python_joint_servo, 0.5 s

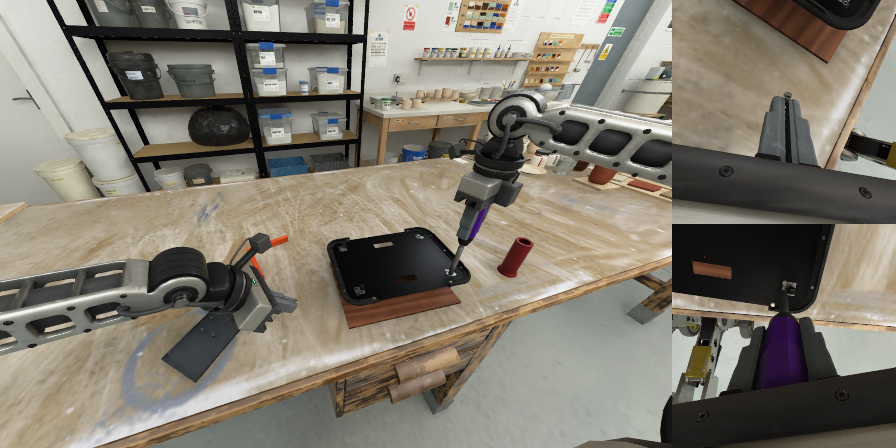R joints 127 80 -117 106 -82 97 10, 378 -406 214, 0 0 -100, 26 -96 0, 29. L joints 83 32 -99 110 -105 42 7, 414 -38 100, 17 -61 -78, -97 -26 0, 2. Torso joints 356. Base. Head -20 35. Camera 122 -30 486, 77 -28 -57, -34 -94 0
right.servo_j([2.209, 1.393, -2.043, 1.851, -1.423, 1.691, 0.177])
right.gripper.move(0.029)
left.servo_j([1.445, 0.557, -1.725, 1.926, -1.832, 0.727, 0.130])
left.gripper.move(0.002)
torso.move(0.356)
base.move(0.000, 0.000, 0.000)
head.move(-0.351, 0.612)

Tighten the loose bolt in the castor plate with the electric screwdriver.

right.servo_j([2.200, 1.400, -2.048, 1.856, -1.430, 1.678, 0.176])
right.gripper.move(0.000)
left.servo_j([1.446, 0.555, -1.725, 1.925, -1.830, 0.728, 0.129])
left.gripper.move(0.000)
head.move(-0.349, 0.612)
